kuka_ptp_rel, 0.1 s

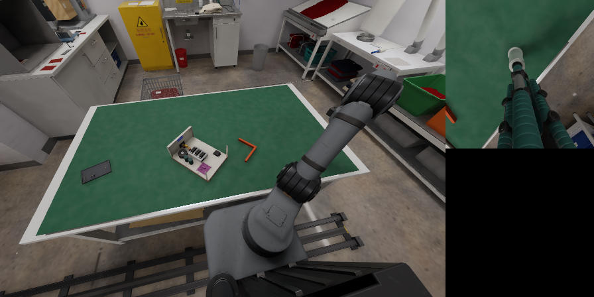R joints 53 5 31 88 -20 71 -62, 368 -463 172, 0 0 -100, -27 -96 0, 30. Torso joints 707. Base. Camera 12 152 772, 58 -13 -80, -22 -98 0

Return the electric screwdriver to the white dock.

PTP_REL {A1 -0.19, A2 0.23, A3 0.76, A4 1.03, A5 0.68, A6 -2.19, A7 0.71}
GRIP(0.3)
